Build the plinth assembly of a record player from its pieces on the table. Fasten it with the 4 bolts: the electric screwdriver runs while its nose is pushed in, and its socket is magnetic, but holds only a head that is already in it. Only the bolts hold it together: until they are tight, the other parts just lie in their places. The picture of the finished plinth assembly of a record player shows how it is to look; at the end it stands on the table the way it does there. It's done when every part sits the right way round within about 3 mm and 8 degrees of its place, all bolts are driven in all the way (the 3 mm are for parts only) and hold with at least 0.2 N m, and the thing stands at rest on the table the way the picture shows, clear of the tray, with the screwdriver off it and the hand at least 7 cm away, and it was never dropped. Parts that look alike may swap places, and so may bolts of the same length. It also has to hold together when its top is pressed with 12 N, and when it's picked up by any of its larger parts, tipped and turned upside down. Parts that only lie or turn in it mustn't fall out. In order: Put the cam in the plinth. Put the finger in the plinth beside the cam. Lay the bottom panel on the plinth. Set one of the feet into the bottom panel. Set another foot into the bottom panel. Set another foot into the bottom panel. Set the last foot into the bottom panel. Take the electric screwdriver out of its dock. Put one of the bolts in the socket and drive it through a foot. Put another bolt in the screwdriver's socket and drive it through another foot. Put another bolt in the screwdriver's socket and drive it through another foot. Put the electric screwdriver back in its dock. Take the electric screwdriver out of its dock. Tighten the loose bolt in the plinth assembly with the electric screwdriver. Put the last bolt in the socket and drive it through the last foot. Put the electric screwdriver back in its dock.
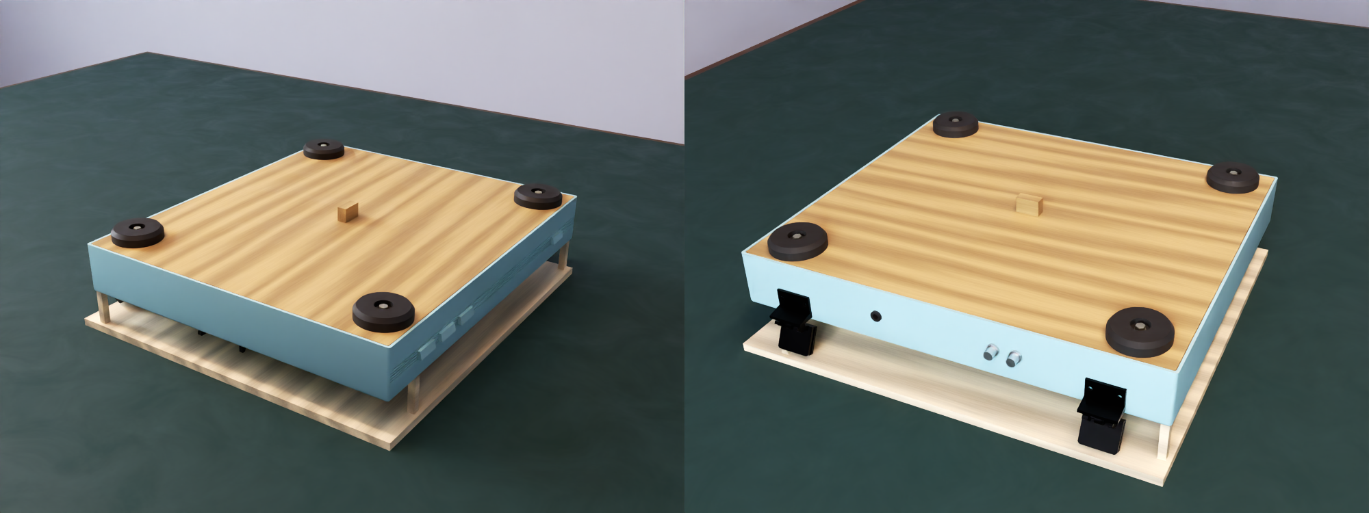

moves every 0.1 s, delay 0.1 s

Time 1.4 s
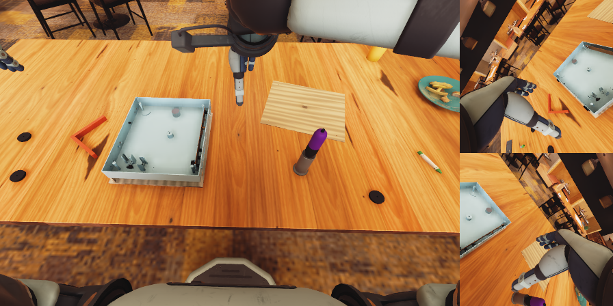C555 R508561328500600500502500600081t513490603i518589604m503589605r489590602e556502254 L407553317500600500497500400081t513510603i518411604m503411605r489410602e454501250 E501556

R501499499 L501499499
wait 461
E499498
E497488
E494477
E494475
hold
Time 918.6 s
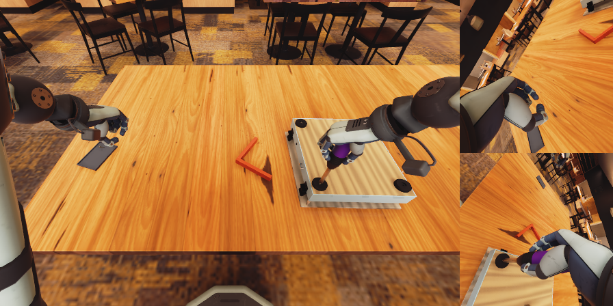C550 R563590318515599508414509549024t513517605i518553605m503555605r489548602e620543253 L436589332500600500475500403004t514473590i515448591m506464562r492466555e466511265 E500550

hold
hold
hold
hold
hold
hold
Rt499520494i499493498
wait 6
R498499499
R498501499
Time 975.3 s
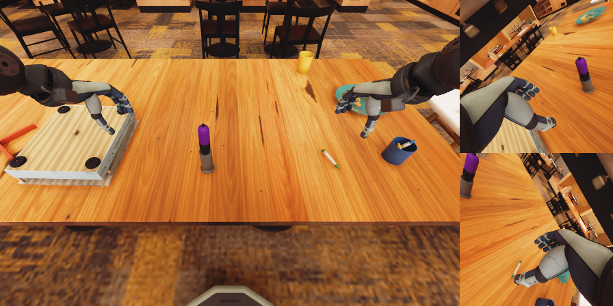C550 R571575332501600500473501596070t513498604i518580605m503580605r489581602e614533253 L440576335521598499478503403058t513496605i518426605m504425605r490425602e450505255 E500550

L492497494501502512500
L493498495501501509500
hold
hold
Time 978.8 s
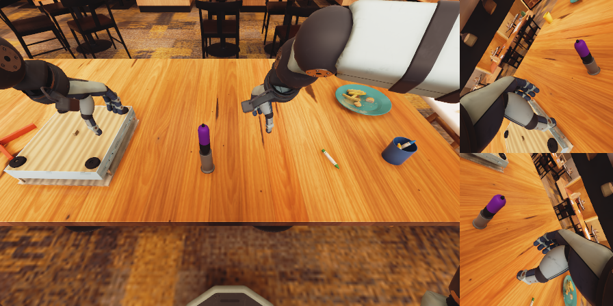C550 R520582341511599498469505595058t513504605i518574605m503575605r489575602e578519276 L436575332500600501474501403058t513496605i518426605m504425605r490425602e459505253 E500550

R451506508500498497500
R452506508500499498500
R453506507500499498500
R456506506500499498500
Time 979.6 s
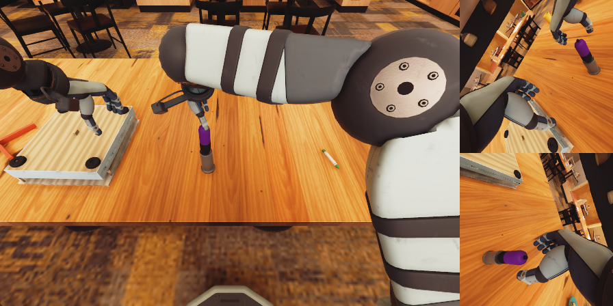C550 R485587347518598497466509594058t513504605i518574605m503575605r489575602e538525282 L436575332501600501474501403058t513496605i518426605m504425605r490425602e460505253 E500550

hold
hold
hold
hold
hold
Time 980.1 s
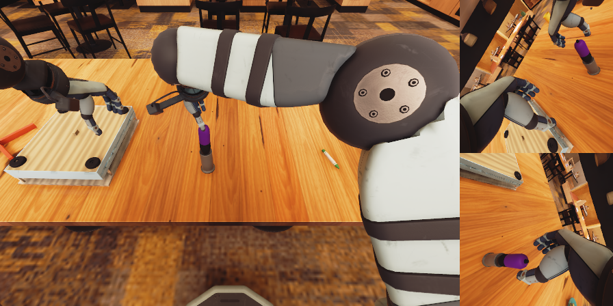C550 R483587347518598498465508593058t513504605i518574605m503575605r489575602e535525282 L436575332501600501474501403058t513496605i518426605m504425605r490425602e459505253 E500550

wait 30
R501500499
R503505500499500501500
R506512501498501502500e507509510
R507520502497501502500
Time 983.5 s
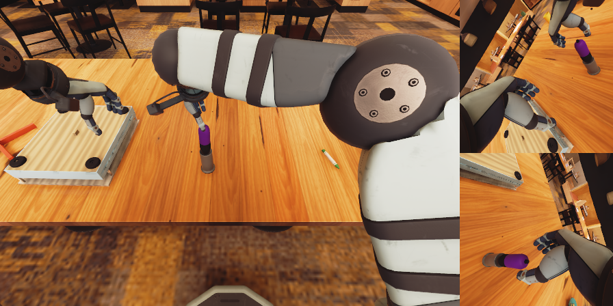C550 R484588347518598497465509593058t513504605i518574605m503575605r489575602e536526282 L436575332501600501474501403058t513496605i518426605m504425605r490425602e459505253 E500550

R507526502497500502500
R504529500
R502529498500500501500
R500527497
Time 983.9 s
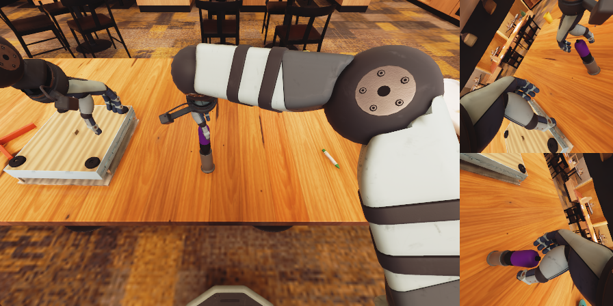C550 R485598348515599494466511593058t513504605i518574605m503575605r489575602e539530287 L436574332501600501474501403058t513496605i518426605m504425605r490425602e459505253 E500550

R500524499
R500520499
R501514499
R501510498
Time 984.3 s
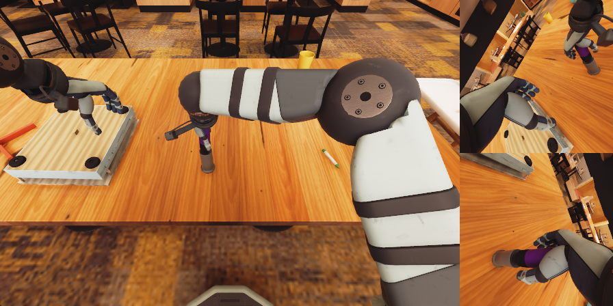C550 R485608348515599494466511593058t513504605i518574605m503575605r489575602e539534291 L436574332501600501474501403058t513496605i518426605m504425605r490425602e459505253 E500550

R501508498
R501507498
Ri500498500m500499500r500498500
Ri500495500m500495500r500495500
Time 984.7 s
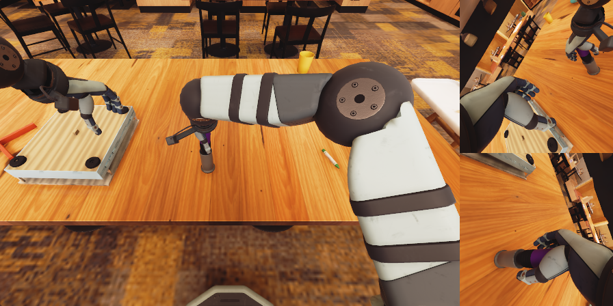C550 R485611348515599494466510593058t513504604i518574605m503575605r489575602e539535292 L436574332501600501474501403058t513496605i518426605m504425605r490425602e459505253 E500550

R502506499i500495500r500495500
Ri500495500m500495500r500495500
Ri500495500m500495500r500495500
Ri500495500m500495500r500495500
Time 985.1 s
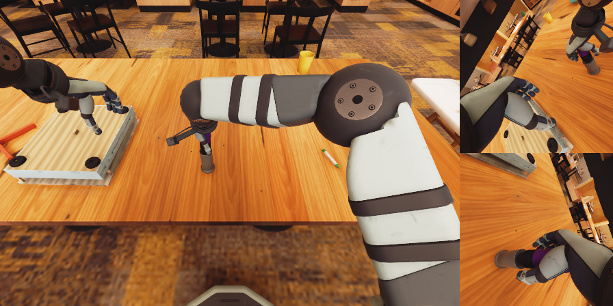C550 R485612348515599494466511593053t513504604i518569605m503570605r489570602e539536292 L436574332501600500474501403058t513496605i518426605m504425605r490425602e459505253 E500550

Ri500495500m500495500r500495500
Ri500495500m500495500r500495500
Ri500495500m500495500r500495500
Ri500495500m500495500r500495500
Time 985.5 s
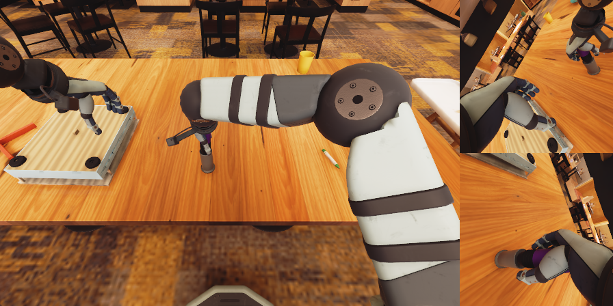C550 R485612348515599494466511593047t513504604i518563605m503564605r489564602e539536292 L436574332501600501474501403058t513496605i518426605m504425605r490425602e459505253 E500550

Ri500495500m500495500r500495500
Ri500495500m500495500r500495500
Ri500495500m500495500r500495500
Ri500495500m500495500r500495500
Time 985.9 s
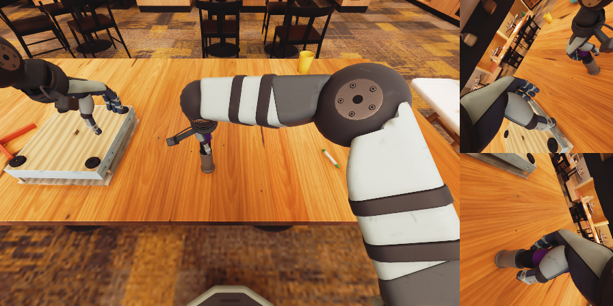C550 R485612348515599494466511593041t513504604i517557605m503558605r489558602e539536292 L436574332501600501474501403058t513496605i518426605m504425605r490425602e459505253 E500550

Ri500500499m500495500r500495500
Rm500495500r500495500
Ri500501500m500494500r500495500
Rt500508500i500495500m500498499
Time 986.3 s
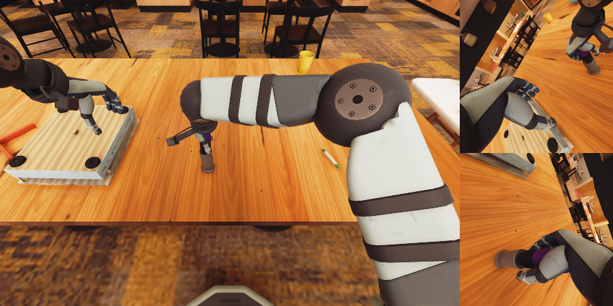C550 R485612348515599494466511593038t513504604i518556605m503553606r489552602e539536292 L436574332501600501474501403058t513496605i518426605m504425605r490425602e459505253 E500550

Rt500517499i500491498m500497497
Rt501523497i500487496m501495496
Rt501517498m501493497
Rt501516497i499484495m501488496r500498500
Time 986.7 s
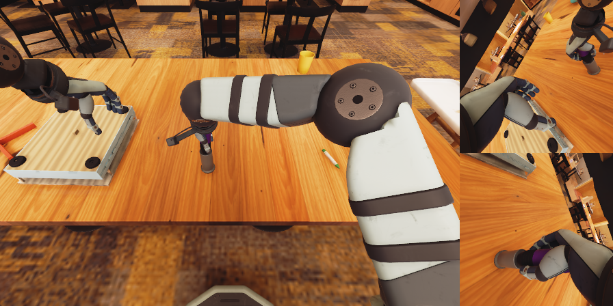C550 R485612348515599494466510593026t513514604i518554605m503552605r489548602e539536291 L436574332501600501474501403058t513496605i518426605m504425605r490425602e459505253 E500550

Rr500495500
hold
Rm500490496
hold
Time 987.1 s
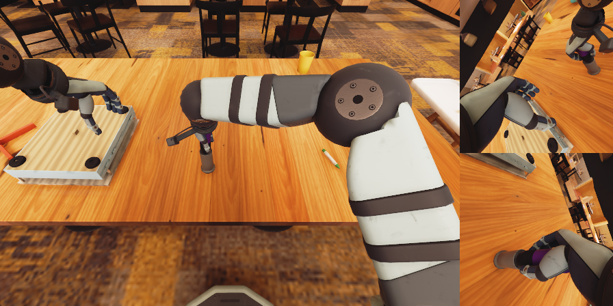C550 R485612348515599495466510593025t513514604i518553605m504550605r489544602e539536291 L436574332501600501474501403058t513496605i518426605m504425605r490425602e459505253 E500550

hold
hold
hold
hold
hold
hold
hold
Rm501490496
hold
Rt500517497
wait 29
Ri499484495
R502495497
R503487498
R503474499m501489495
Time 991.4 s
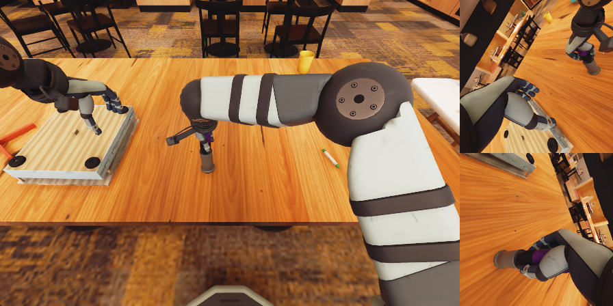C550 R485611348515599494466511593025t513514604i519552606m503550606r489543602e539535291 L436574332501600500474501403058t513496605i518426605m504425605r490425602e459505252 E500550

R504463499
R503459499
R503459500
R507459500499500500500m500491496
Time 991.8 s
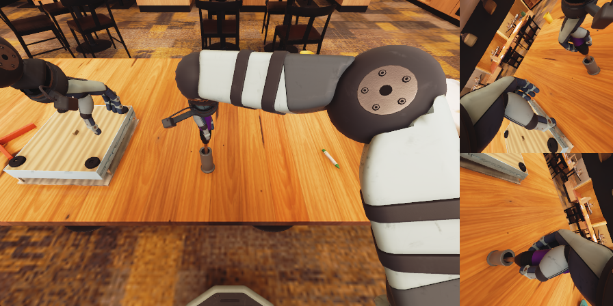C550 R486597348515599494466511593025t513513605i519551606m503549606r489543602e540530287 L436574332501600501474501403058t513496605i518426605m504425605r490425602e459505252 E500550

R513461500e507488492
R528471498500500500500i498486495
R542483495501500499500t501519497
R550490494
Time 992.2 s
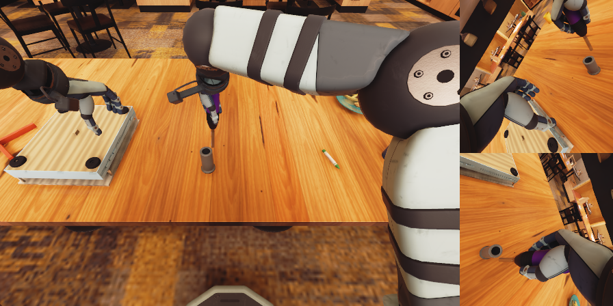C550 R495584348515599494466511593025t513512605i518551606m503549606r489543602e545524283 L436575332501600501474501403058t513496605i518426605m504425605r490425602e460505253 E500550

R550492495501500499500
R550493496501500499500
R549493495501500499500
R549493494501500499500t501519496
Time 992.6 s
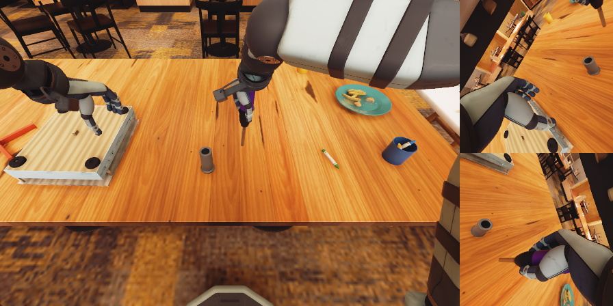C550 R515581347516599496466510593025t513512605i517551606m503549606r489543602e563519280 L436575332501600500474501403058t513496605i518426605m504425605r490425602e459505253 E500550

R549493494501500498500e538501489
R549492495501500498500
R549493495501500499500
R549493494502500499500
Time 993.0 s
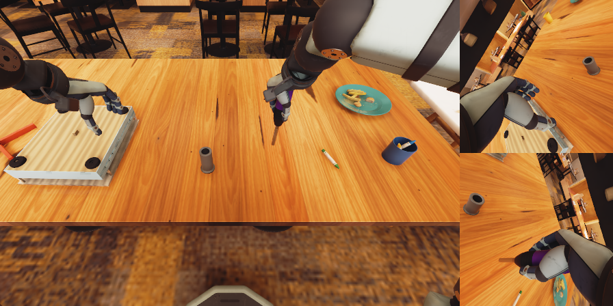C550 R536578345518598498466509594025t513512604i517551606m503549606r489543602e579519274 L436575332501600500474501403058t513496605i518426605m504425605r490425602e459505253 E500550

R550493492
R550492492501500499500
R549492493501500498500
R547492495
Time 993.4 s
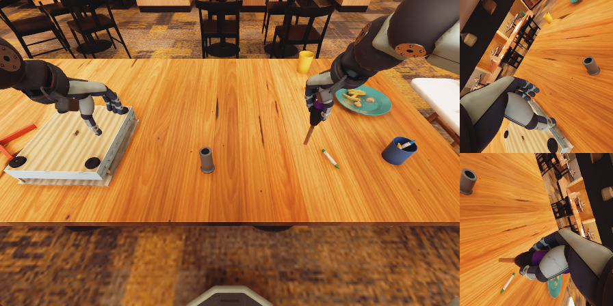C550 R557576343519598500466507594025t513512604i517551606m503549606r489543602e594521266 L436575332501600501474501403058t513496605i518426605m504425605r490425602e459505253 E500550

R543492495501500499500
R533494496e517510490
R522496497
R511497498500500499500
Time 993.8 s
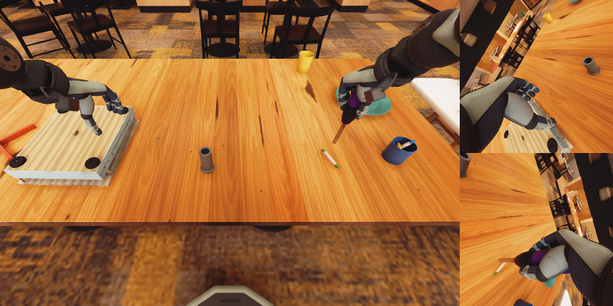C550 R573574341520598501465506594025t513512604i517551606m503549606r489543602e603525259 L436574332500600501474501403058t513496605i518426605m504425605r490425602e458505253 E500550

hold
hold
hold
hold
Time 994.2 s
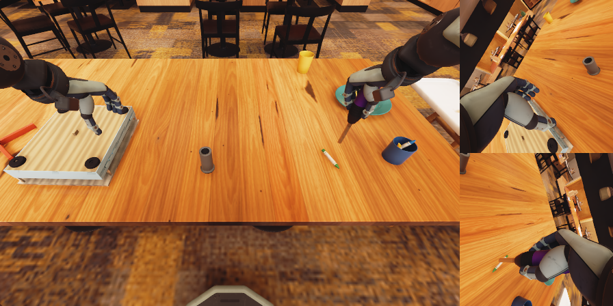C550 R576573341521598501465506594025t513512604i517551606m503549606r489543602e605525258 L436574332500600501474501403058t513496605i518426605m504425605r490425602e459505253 E500550

Rt500519497
hold
hold
hold
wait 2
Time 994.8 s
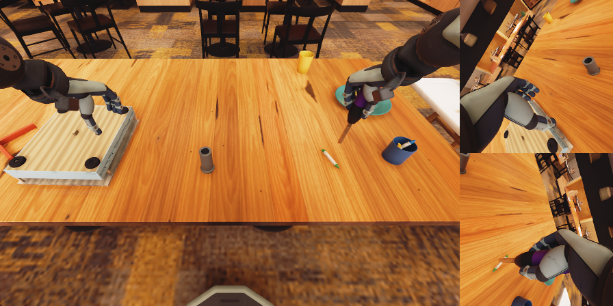C550 R575573341521598501465506594025t513512605i517551606m503548606r489543602e605525258 L436574332500600501474501403058t513496605i518426605m504425605r490425602e459505253 E500550

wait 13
Ri499487494
hold
hold
Ri500487495
hold
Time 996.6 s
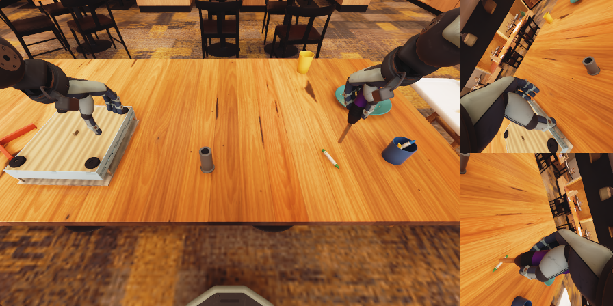C550 R575573341521598501465506594025t512512605i517551605m503548606r489543602e605525258 L436574332500600501474501403058t513496605i518426605m504425605r490425602e459505253 E500550

hold
hold
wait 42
B500502500
B501508500
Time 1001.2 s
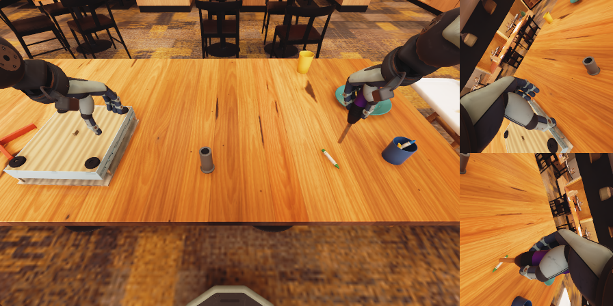C550 R575573341521598501465506594025t512512605i517551605m503548606r489543602e604525258 L436574332500600501474501403058t513496605i518426605m504425605r490425602e459505253 E500550

B502515500
B503523500
B504530500
B505537500
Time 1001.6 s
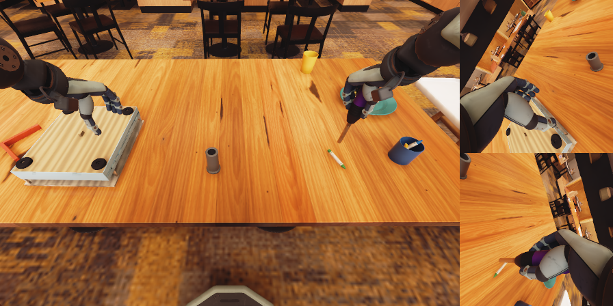C550 R575573341521598501465506594025t512512605i517551605m503548606r489543602e605525258 L435574332500600500474501403058t513496605i518426605m504425605r490425602e459505253 E500550

B505543500
B506549500
B506554500
B507559501
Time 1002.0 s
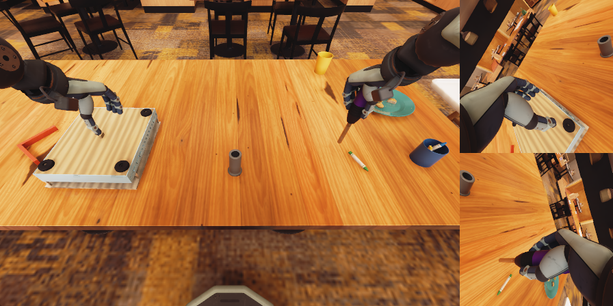C550 R575573341521598501465506594025t512512605i517551605m503548606r489543602e607525258 L436574332500600501474501403058t513496605i518426605m504425605r490425602e461505253 E500550

B508563501
B508567500
B508570500
B509572500
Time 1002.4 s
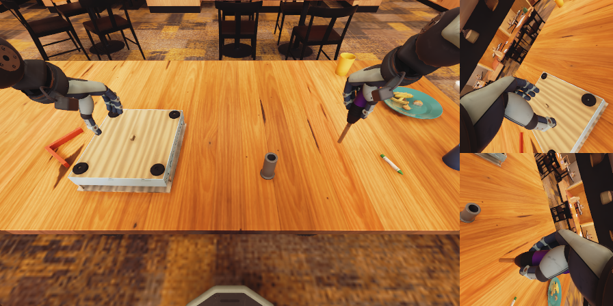C550 R575573341521598501465506594025t512512605i517551605m503548606r489543602e608525258 L436574332500600500474501403058t513496605i518426605m504425605r490425602e462505252 E500550

B509573500
B509573500
B509573501
B509572501
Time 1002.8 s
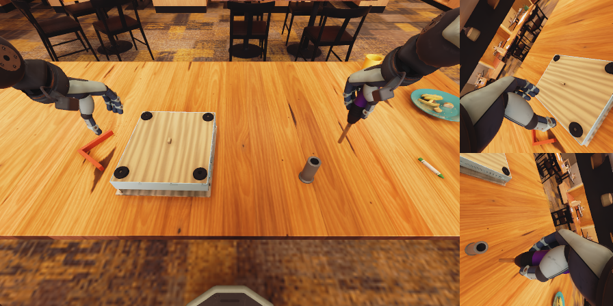C550 R575573341521598501465506594025t512512605i517551605m503548606r489543602e609525258 L436574332500600501474501403058t513496605i518426605m504425605r490425602e463505252 E500550

B509571500
B509568500
B508565500
B507561501
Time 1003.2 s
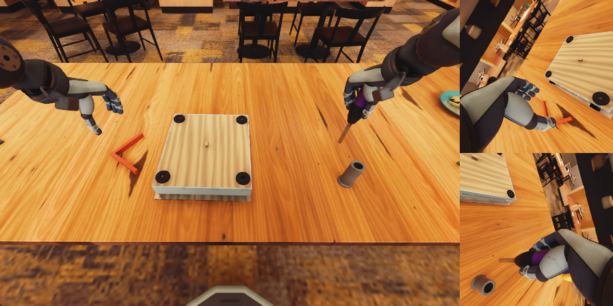C550 R576573341521598501466506594025t512512605i517551605m503548606r489543602e608525258 L436575332501600501474501403058t513496605i518426605m504425605r490425602e463505252 E500550

Rt500519496 B507557500
B506551500
R501499499 B505546500
B505540500
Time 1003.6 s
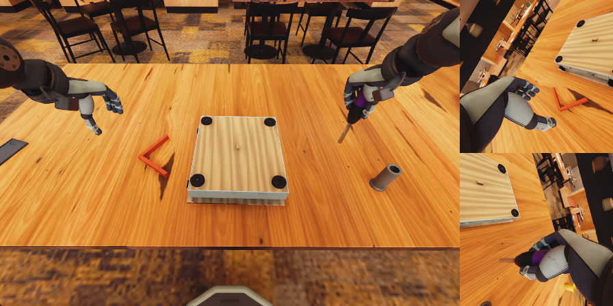C550 R576573341521598501466506594025t512512604i517551605m503548606r489543602e608525258 L436575332501600500474501403058t513496605i518426605m504425605r490425602e462505252 E500550

Rm502491496 B505533500
B503526500
B502519500
Rm500492496 B501511500
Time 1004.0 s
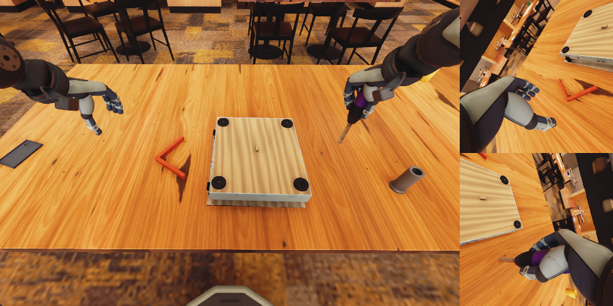C550 R576573341521598501466506594025t512512604i517551605m504549606r489543602e606525258 L436575332501600500474501403058t513496605i518426605m504425605r490425602e460505252 E500550

hold
hold
hold
hold
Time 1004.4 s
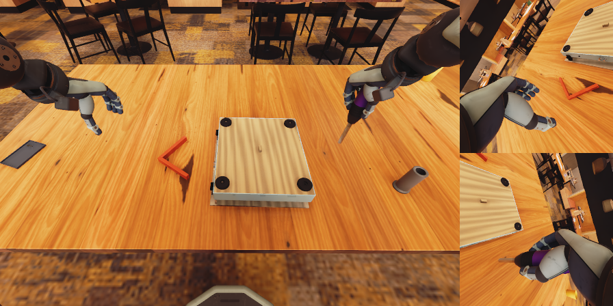C550 R575573341521598501466506594025t512512604i517551605m504549606r489543602e604525258 L436574332500600501474501403058t513496605i518426605m504425605r490425602e458505253 E500550

hold
hold
hold
hold
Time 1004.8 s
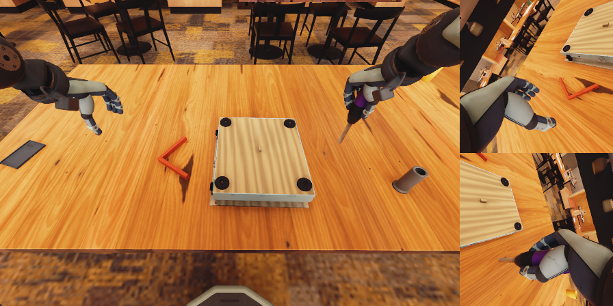C550 R576573341521598501465506594025t512512604i517551605m504549606r489543602e605525258 L436574332500600500474501403058t513496605i518426605m504425605r490425602e459505253 E500550

Rt501519497
hold
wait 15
Rm500491495
Rt502520496
